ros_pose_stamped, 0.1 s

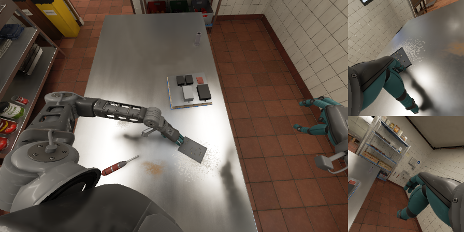R 569 -244 1106, 47 17 -87, 81 30 50, 62, tips 15 8 125, 24 85 125, 6 85 126, -10 40 66. L 307 116 779, 0 3 -100, -10 99 3, 96, tips 15 12 123, 21 -105 124, 4 -111 124, -13 -107 122. Base. Head 34 68. Camera 208 30 1463, 31 21 -93, 56 -83 0
right_pose: {position: {x: 0.5692, y: -0.2444, z: 1.1058}, orientation: {x: 0.554, y: 0.791, z: 0.210, w: 0.150}}
right_gripper: {position: 0.0621}
right_thumb: {thumb_x: 0.0151, thumb_y: 0.0082, thumb_z: 0.1247}
right_index: {index_x: 0.0241, index_y: 0.0853, index_z: 0.1255}
right_middle: {middle_x: 0.0064, middle_y: 0.0853, middle_z: 0.1257}
right_ring: {ring_x: -0.0101, ring_y: 0.0400, ring_z: 0.0661}
left_pose: {position: {x: 0.3073, y: 0.1159, z: 0.7792}, orientation: {x: -0.048, y: 0.999, z: 0.017, w: 0.002}}
left_gripper: {position: 0.0960}
left_thumb: {thumb_x: 0.0149, thumb_y: 0.0121, thumb_z: 0.1230}
left_index: {index_x: 0.0213, index_y: -0.1055, index_z: 0.1243}
left_middle: {middle_x: 0.0044, middle_y: -0.1108, middle_z: 0.1236}
left_ring: {ring_x: -0.0126, ring_y: -0.1072, ring_z: 0.1217}
base: {forward: 0.0000, left: 0.0000, turn_left: 0.000}
head: {pan: 0.594, tilt: 1.186}

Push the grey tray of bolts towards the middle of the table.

right_pose: {position: {x: 0.5685, y: -0.2416, z: 1.1050}, orientation: {x: 0.555, y: 0.791, z: 0.211, w: 0.149}}
right_gripper: {position: 0.0624}
right_thumb: {thumb_x: 0.0152, thumb_y: 0.0079, thumb_z: 0.1247}
right_index: {index_x: 0.0241, index_y: 0.0854, index_z: 0.1255}
right_middle: {middle_x: 0.0063, middle_y: 0.0855, middle_z: 0.1257}
right_ring: {ring_x: -0.0101, ring_y: 0.0400, ring_z: 0.0662}
left_pose: {position: {x: 0.3068, y: 0.1513, z: 0.7713}, orientation: {x: -0.048, y: 0.998, z: 0.044, w: -0.004}}
left_gripper: {position: 0.0898}
left_thumb: {thumb_x: 0.0150, thumb_y: 0.0122, thumb_z: 0.1229}
left_index: {index_x: 0.0213, index_y: -0.1050, index_z: 0.1242}
left_middle: {middle_x: 0.0044, middle_y: -0.0734, middle_z: 0.1241}
left_ring: {ring_x: -0.0126, ring_y: -0.1074, ring_z: 0.1214}
base: {forward: 0.0001, left: -0.0001, turn_left: 0.000}
